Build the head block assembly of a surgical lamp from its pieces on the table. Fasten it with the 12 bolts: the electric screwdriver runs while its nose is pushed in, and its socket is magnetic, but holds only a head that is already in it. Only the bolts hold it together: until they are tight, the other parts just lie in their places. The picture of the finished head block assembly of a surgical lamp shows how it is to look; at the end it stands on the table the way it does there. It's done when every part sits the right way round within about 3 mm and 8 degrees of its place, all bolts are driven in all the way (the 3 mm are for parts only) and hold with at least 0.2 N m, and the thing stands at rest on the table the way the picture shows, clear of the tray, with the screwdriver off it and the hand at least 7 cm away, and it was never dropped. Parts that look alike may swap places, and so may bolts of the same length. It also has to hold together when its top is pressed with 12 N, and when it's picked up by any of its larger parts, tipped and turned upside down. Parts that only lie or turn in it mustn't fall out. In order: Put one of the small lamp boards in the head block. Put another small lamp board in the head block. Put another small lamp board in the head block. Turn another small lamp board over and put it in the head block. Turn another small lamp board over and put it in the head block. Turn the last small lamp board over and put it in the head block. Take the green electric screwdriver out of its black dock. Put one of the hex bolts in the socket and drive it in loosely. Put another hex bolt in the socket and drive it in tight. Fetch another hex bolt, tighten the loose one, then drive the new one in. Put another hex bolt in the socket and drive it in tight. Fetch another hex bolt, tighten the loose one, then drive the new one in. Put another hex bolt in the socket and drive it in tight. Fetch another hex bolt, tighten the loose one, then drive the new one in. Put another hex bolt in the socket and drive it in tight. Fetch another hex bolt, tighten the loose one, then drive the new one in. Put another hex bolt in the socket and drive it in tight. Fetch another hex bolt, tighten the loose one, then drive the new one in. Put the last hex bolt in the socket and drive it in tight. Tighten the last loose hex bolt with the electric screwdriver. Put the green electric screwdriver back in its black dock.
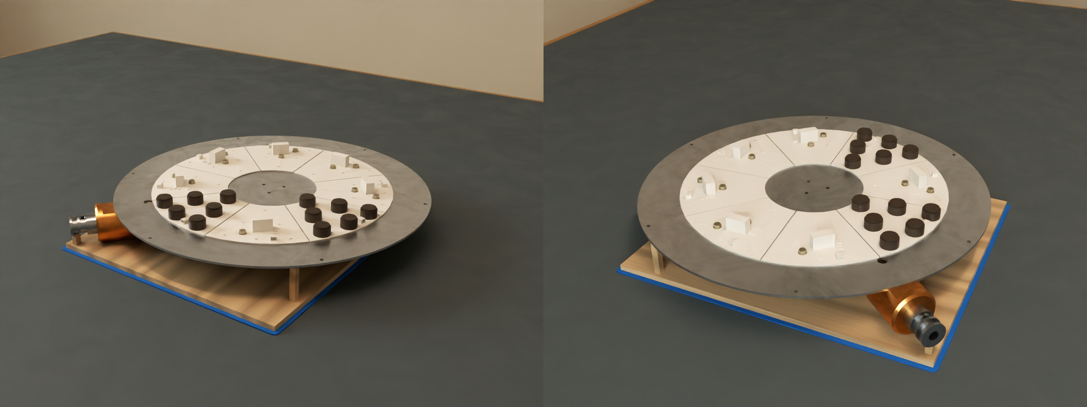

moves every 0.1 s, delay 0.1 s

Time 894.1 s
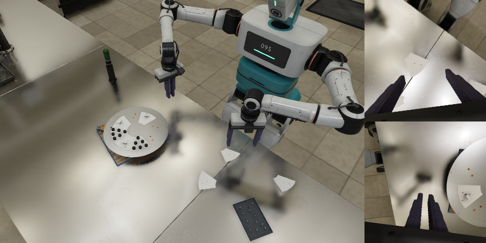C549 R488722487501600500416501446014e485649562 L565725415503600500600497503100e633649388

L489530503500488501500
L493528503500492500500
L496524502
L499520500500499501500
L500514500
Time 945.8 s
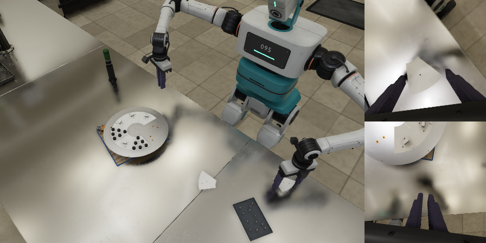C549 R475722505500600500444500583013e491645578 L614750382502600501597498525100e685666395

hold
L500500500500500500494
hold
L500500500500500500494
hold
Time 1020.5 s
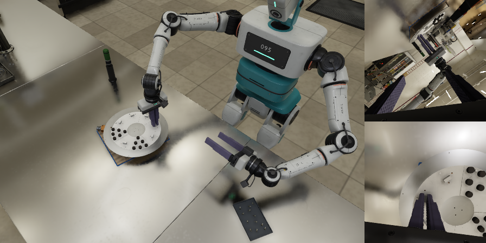C549 R469739455499600500417500444007e487645523 L534708414426500567442450436100e651692396

R500501500
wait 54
R500501500500500500514
R500501500500500500506
hold
hold
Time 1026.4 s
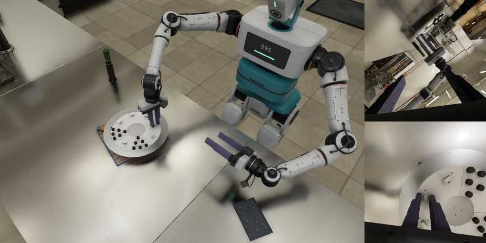C549 R469739455499600500417500444019e487645523 L534708414426500567442450436100e651692396

hold
hold
R500498500
R500493500
R500487500
R501479501
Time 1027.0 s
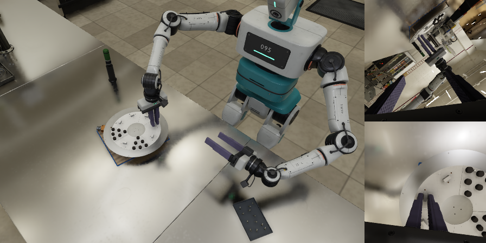C549 R469737455499600500417499444013e487644523 L534708414426500567442450436100e651692396

R502473502
R508472504
R513476505
R512482505
R508489504
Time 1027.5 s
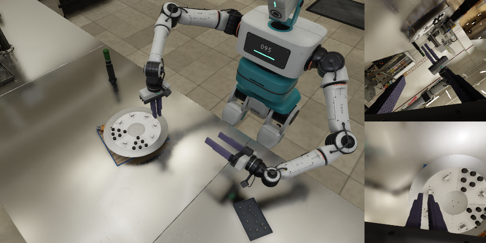C549 R473724456499600500417499444013e487637528 L534708414426500567442450436100e651692396

R504495502
hold
hold
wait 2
B500500499
R498500504500501500500 L497500502500501500500 B500500489
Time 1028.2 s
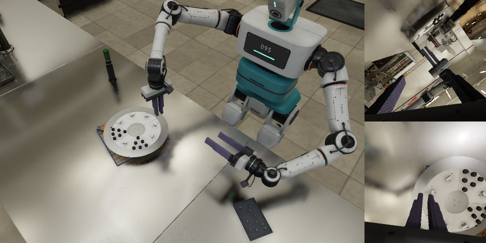C549 R475722457499600500417499444013e487635529 L533708414426500567442450436100e651692396

R494500513500503500500 L491500508500503500500 B500500473
R490501524500505500500 L483500515500505500500 B500500460
R492501525500505500500 L483500516500505500500 B500500459
L492500508 B500500469
R502499492500498500500e501497492 L505500495500498500500
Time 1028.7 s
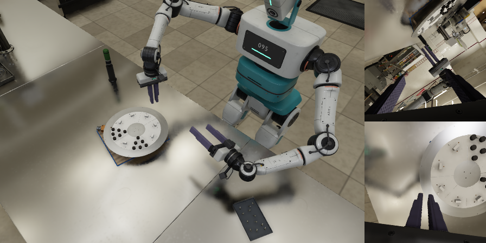C549 R467722481499600500409499458013e489635550 L518708429438499579432450446100e631693394

R506499477501495500500 L514501484500495500500
R507500475501495500500 L515500482500495500500
R504501484 L510500490
R501500494 L503500497500499500500
hold
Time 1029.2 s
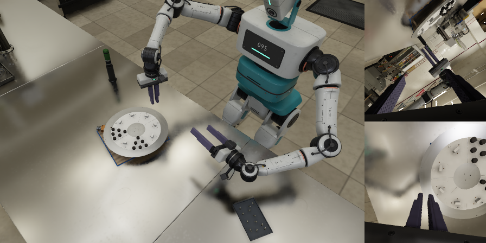C549 R469722476499600501411500455013e491635545 L521708425436500577434450444100e635693392

hold
hold
L500500500
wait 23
R499500501500501500540
R497499504499503500540
R494497508497506499540
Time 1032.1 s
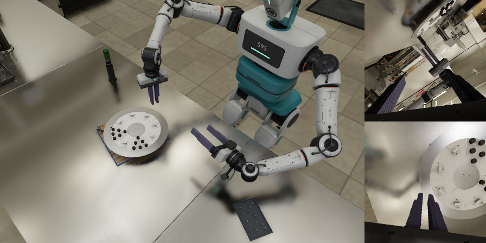C549 R469722475499600500410500456013e491635545 L521708425435499576434450444100e636693392

R490496514495510499540
R487494518494513499540
R485494521494515499526
R483494522493517498500
R483494523493517498500
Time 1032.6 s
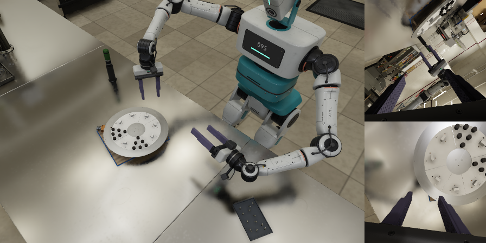C549 R463719484500600491403498475064e490635558 L521708425435499576434450444100e636693392

R482493523493516499500
R482493523493516500500
R482494523494517500500
R482494522494517501500
R482494523493516501500
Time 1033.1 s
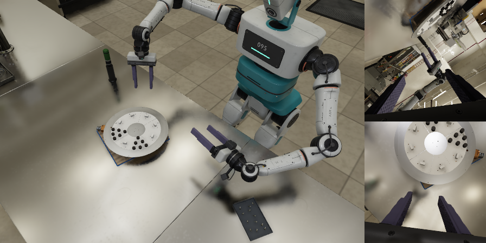C549 R453715497496597478400498508064e493639576 L521708425435499576434450444100e636693392

R482494524493516502500
R481493523494517503500
R481493523494517503500
R481493523493516503500
R481493524494517503500
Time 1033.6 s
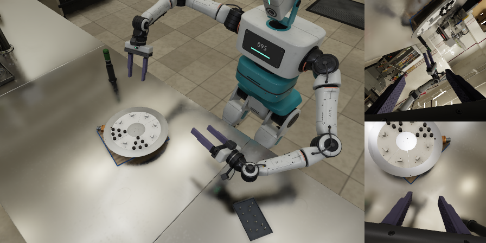C549 R443712510483593469408497540064e499643591 L521708425435499576434450444100e636693392

R481493524494517504500
R480492523494516504500
R480493524494516504500
R480493525494517504500
R481493526495517505500
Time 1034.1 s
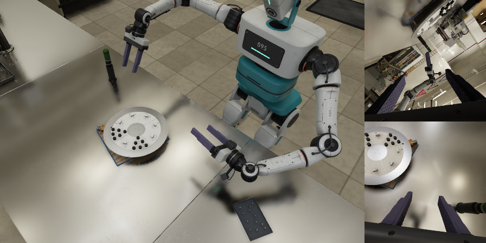C549 R432707523466588465426498567064e506649602 L521708425435499576434450444100e636693392

R480493526496517505500
R480493525496517506500
R480493525496516506500
R480493526497516506500
R480494527497517507500
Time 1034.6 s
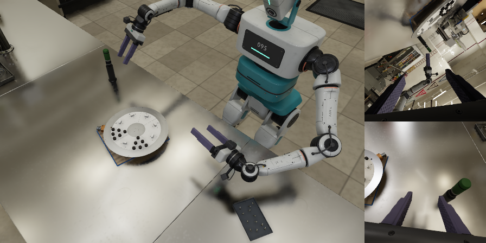C549 R421703538447580472451499587064e512654608 L521708425435499576434450444100e636693392

R480495525497516507500
R479498522498514505500
R479502518498512504500
R480507511499508504500
R480512505499505503500
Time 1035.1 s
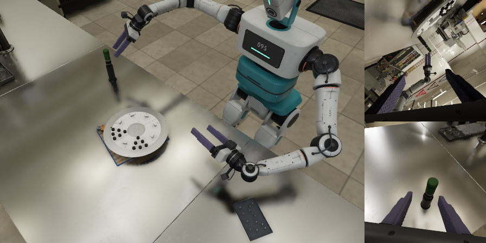C549 R410702551433573485478500598064e513655609 L521708425435499576434450444100e636693392

R479519500500503501500
R478522497
R479521496
R482519497
R485515497
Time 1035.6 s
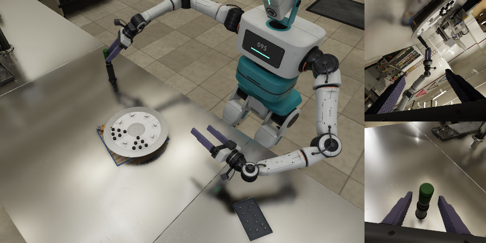C549 R398712552431571488483500599064e506652602 L521708425435500576434450444100e636693392

R489511498
R494506499
hold
hold
hold
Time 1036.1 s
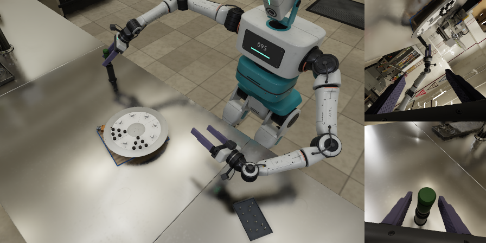C549 R393717551431571488483500599064e502651597 L521708425435500576434450444100e636693392

R500500500
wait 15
R500500500500500500460
R500500500500500500460
R500500499500500500460
R500500499500500500460
R500500500500500500468
hold
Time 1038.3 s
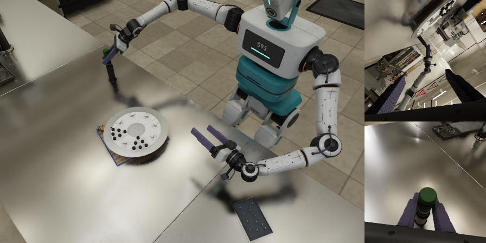C549 R393717550431571488483500599030e502651597 L521708425435499576434450444100e636693392

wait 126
R500499500 L500500499500500499460
R501491500 L503502495499498497460
R501480500 L506505488498496495460
R501464499 L511507481497495491460
R500453498 L515510474497493487460
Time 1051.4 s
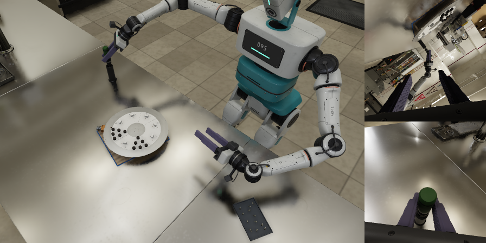C549 R393711551431571489483499599030e503651598 L523710421432505574433453442060e638691391

R499448499 L517512471496492486460
R500449498 L517512469495492485460
R505455491500498501500 L518512468495492484460
R512465482500496501500 L518512468496491484473
R520479469500494500500 L518512469496491485500
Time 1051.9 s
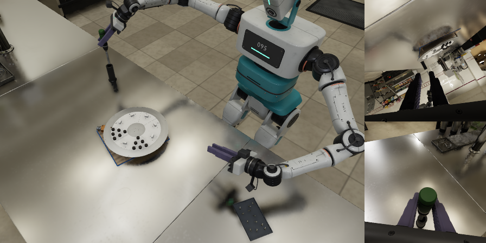C549 R395685548431571487481499598030e504648598 L532716404427531561432467435020e650680386

R526491459500493500500e500494499 L518513469495491485500
R530495455500492500500 L519513469495492484500
R531496455500491500500 L519513469495492484500
R531496455499491499500 L520513468495491484500
R530495455499491499500 L520512468496491484500
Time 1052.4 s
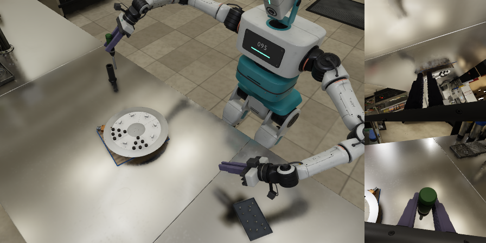C549 R410680525433571477467499594030e503645597 L542723387431557545436480426010e656670385

R530495454500491500500e495490489 L520511468496491485500
R530496454500491500500 L521512468495491485500
R530494455500491500500 L521512468495491484500
R531495456500491500500 L521510468495492484500
R531496456500491500500 L521511469495492484500
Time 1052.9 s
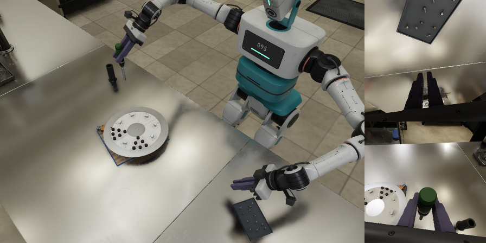C549 R426678499438571466451499587030e500641591 L554730369445579528446491417010e657664384

R531496456500491499500e492487480 L521511469495491484500
R531495455500491499500 L522511469495491484500
R531495455500491500500 L522511469496491484500
R531496456500491500500 L521512471496492485500
R531495455499491500500e496488473 L518512474496493487500
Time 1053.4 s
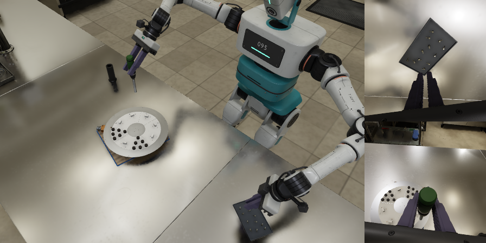C549 R443676474445571457437499578030e495635579 L565736351468594513459499409010e650660382

R531495456499491500500 L513514480496494490500
R531493456500491500500 L509517488497496493500
R531494455500491500500 L504518495
R531496455500491500500e500489466 L501517498e495503500
R531496456499491500500 L500510500
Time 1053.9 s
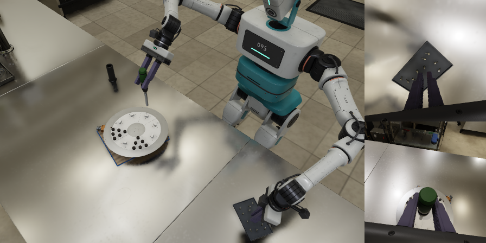C549 R460673448454571448425500566030e493629561 L571745343480598507466499406010e644662382

R531494456499492500500
R531494456500492500500
R531494456500491501500e506493464
R530495459499491500500
R527495463499492500500
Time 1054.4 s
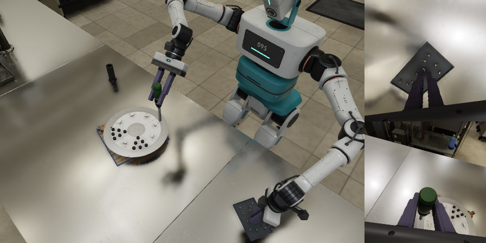C549 R477671423463571441415499553030e495625541 L571746343480598506466499406010e643662382

R519496472500494500500
R512498482500497500500
R506498492499498500500
hold
hold
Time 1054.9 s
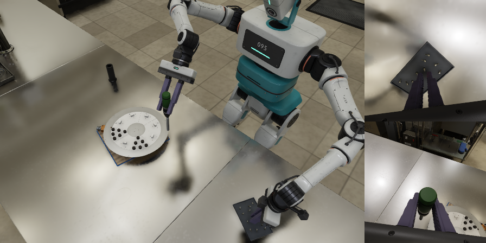C549 R484670412468571438411500546030e497625529 L571746343480598506466499406010e643661382

hold
hold
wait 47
L500502500
L500505500
L500508500
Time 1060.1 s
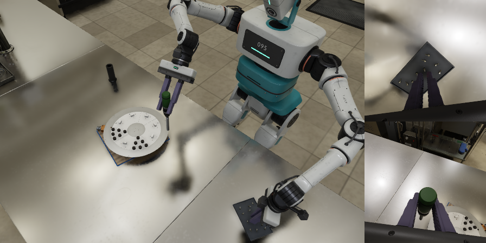C549 R484670412468571438411500546030e497625530 L571747343480598506466499406010e643662382

L500508500
L500505500
hold
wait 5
L500501500500500500490
hold
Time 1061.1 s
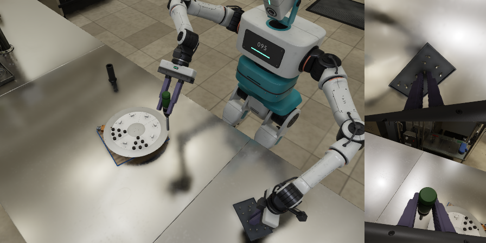C549 R484670412468571438411500546030e497625530 L571749343480598506466499406010e642663382

hold
hold
hold
hold
hold
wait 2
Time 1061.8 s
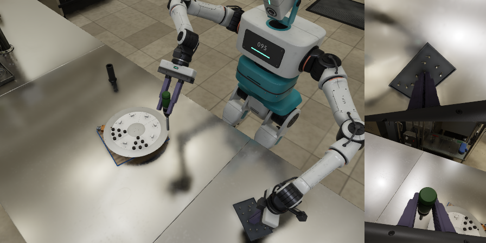C549 R484670412468571438411500546030e497625530 L571749343480598506466499406002e642663382

hold
hold
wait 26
L500494499
L500486500
L497480502500503502500
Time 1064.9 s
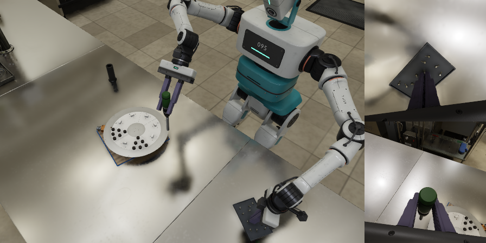C549 R484670412468571438411500546030e497625530 L571748343480598506466499406002e642663382

L494479505499507503500
L490484508499511504500
L487491511498515504500
L485495513498517505500
L484496513498517506500
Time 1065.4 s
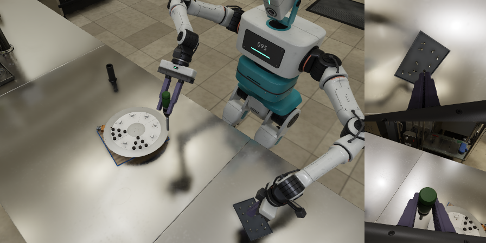C549 R484670412468571438411500546030e497625530 L566739347475597508448494415002e644660382

L484497513498517507500
L485498514497517507500
L485498514498517506500
L485497514498517506500
L484497514498517506500
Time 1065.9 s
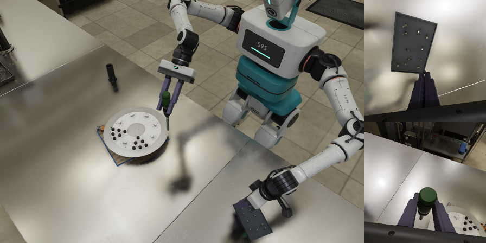C549 R484670412468571438411500546030e497625530 L557738355467594514424483437002e644661382

L485498513497517506500
L485498513497517506500
L485497514497517506500
L486497514497517506500
L485497513497516507500
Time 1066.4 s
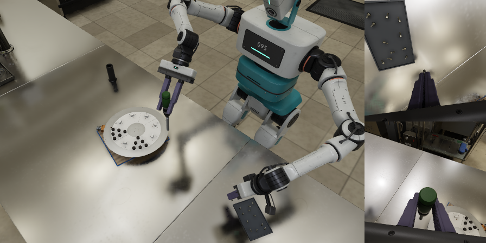C549 R484670412468571438411500546030e497625530 L549737363463590520411471466002e641663382

L485498513496516508500
L485497513495516508500
L484496512495515508500
L484497512494515509500
L485498513494515509500
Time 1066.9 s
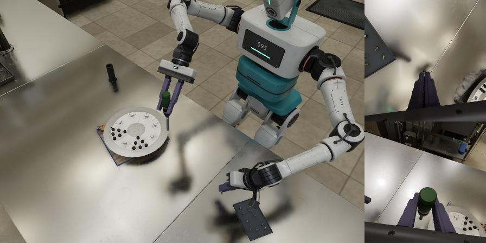C549 R484670412468571438411500546030e497625530 L540735370456586525410456497002e638665383

L484497513494514509500
L484497513494514509500
L485497513494515509500
L485497513494515510500
L485497513494514510500
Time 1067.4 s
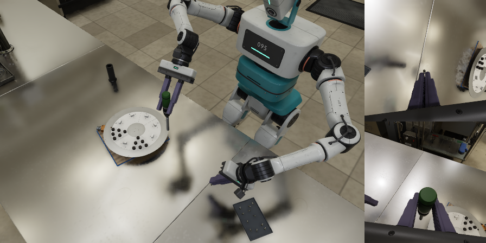C549 R484670412468571438411500546030e497625530 L532733377449581529423442528002e636668383

L485497514494514509500
L485497514494515509500
L485497514494515509500
L485497514494514509500
L485497514494514509500
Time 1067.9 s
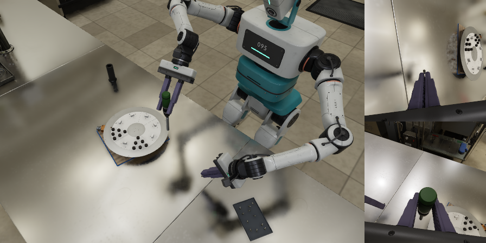C549 R484670412468571438411500546030e497625530 L523732385444575535446435554002e632672384

L485496513494515509500
L485497513494515509500
L485497513494514510500
L486498513493514510500
L486497514493513510500
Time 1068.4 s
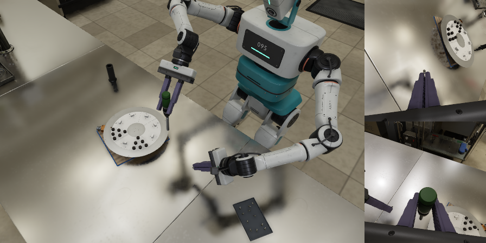C549 R484670412468571438411500546030e497625530 L515730393442570542476436573002e626675387

L486497514492512510500
L485497513492512511500
L485496513492512512500
L485497513492511512500
L485497513492510512500
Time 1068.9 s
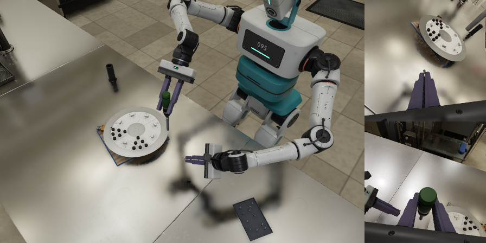C549 R484670412468571438411500546030e497625530 L507729400439564547508446584002e621679389

L485497513491510512500
L484496513491511513500
L485496513492511512500
L485496513492511512500
L485496513491511512500
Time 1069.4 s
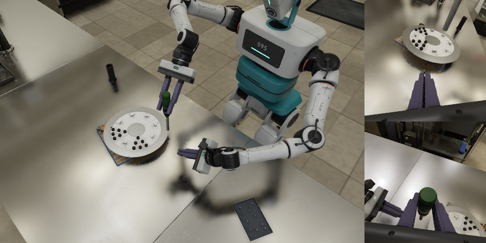C549 R484670412468571438411500546030e497625530 L498727408435556550536465586002e616683392

L485497514491510512500
L485497513492510513500
L486497512492510512500
R500500500 L487497512492510511500
R500505501 L490498510494508509500
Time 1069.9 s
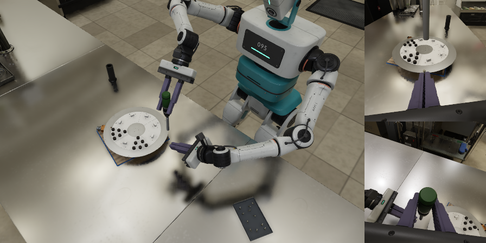C549 R484670412468571438411500546030e497625530 L490725415433549555559490580002e609686397

R500512501 L493499506496505506500
R500519501 L497499503
R500524501e498506499 L499499502499501501500
R500523500 L500500500
R501518500
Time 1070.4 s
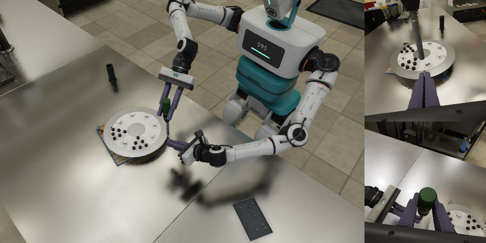C549 R484679412468571438411500546030e496627530 L488724418433547557565500576002e606687400

R501511500
hold
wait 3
R500499501
hold
hold
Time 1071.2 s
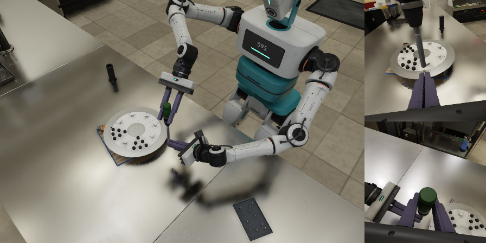C549 R484683412468571438411500546030e495629529 L488724417433547557565500576002e605687400

hold
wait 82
R500501500
R499505500
R499507500
R500506500
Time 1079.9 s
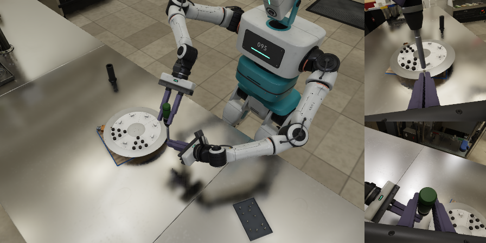C549 R484685412468571438411500546030e495630529 L488724417433547557565500576002e605687400

R500505500 L501499500
R500503500
R500501500 L500500500
R501501501
hold
